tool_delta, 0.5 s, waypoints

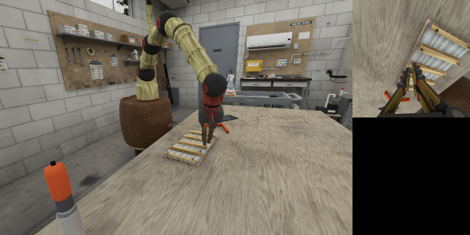R 129 314 664, -1 92 40, -100 -3 6, 6. Base. Camera 1141, -1 29 96, 100 3 0

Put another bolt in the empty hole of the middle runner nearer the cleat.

R502502503503500500498 B500500500
